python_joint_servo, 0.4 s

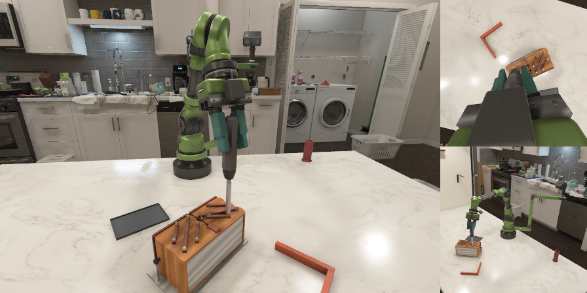R joints 14 17 -29 83 -5 76 -47, 405 -273 285, 31 -12 -94, -33 -94 1, 33. Camera 634 -599 417, -59 74 -33, 78 62 0
arm.servo_j([0.236, 0.293, -0.509, 1.453, -0.088, 1.322, -0.820])
arm.gripper.move(0.033)

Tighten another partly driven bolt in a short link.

arm.servo_j([0.238, 0.289, -0.509, 1.474, -0.072, 1.297, -0.812])
arm.gripper.move(0.023)
